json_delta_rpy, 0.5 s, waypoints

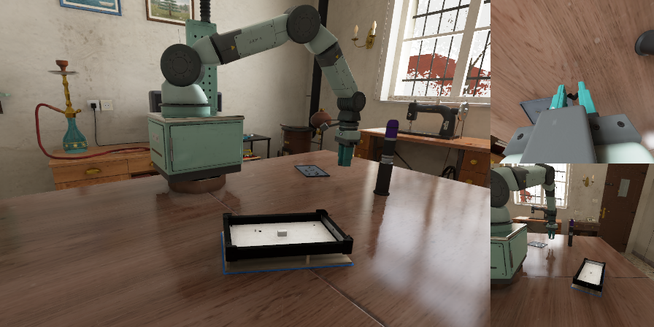R 213 506 62, 1 1 -100, 90 -43 0, 25. Camera 793 -322 307, -81 53 -27, 54 84 2

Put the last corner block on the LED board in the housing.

{"arm": {"position": {"x": 62.3, "y": -108.3, "z": 13.9}, "rotation": {"roll": -0.1, "pitch": 0.6, "yaw": -36.1}, "grip": 0.24}}
